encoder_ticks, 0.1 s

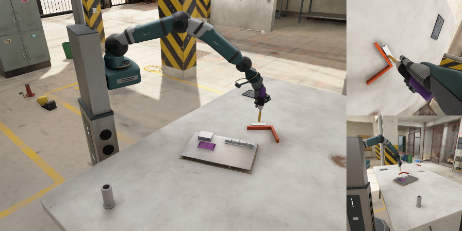R joints 38 65 64 11 -103, 639 -497 162, 12 -84 -54, 66 47 -59, 0, tips 71 93 77, 22 46 84, 5 40 72. Torso joints 716. Base. Camera -382 -1406 815, 41 78 -48, 87 -49 -4
2479,2791,2781,2178,872,0,71,93,77,22,46,84,5,40,72,716,0,0,2048

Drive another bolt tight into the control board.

2475,2797,2778,2174,875,0,64,96,79,22,45,78,5,42,65,716,0,0,2048
